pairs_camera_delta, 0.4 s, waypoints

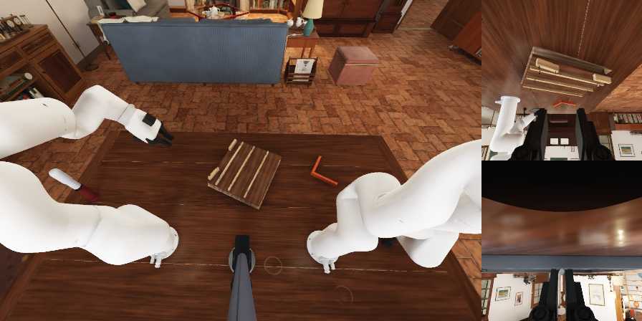R 665 244 772, 41 -15 90, -85 -43 31, 7. L -312 -90 744, 64 47 61, 3 -81 59, 30. Camera 799, 0 -59 -81

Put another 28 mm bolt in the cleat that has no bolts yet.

R: position x=-1 y=-3 z=-4 rotation rx=-0.1 ry=-0.1 rz=+0.2 grip=+1 | L: position x=+0 y=+0 z=+0 rotation rx=+0.0 ry=-0.1 rz=+0.2
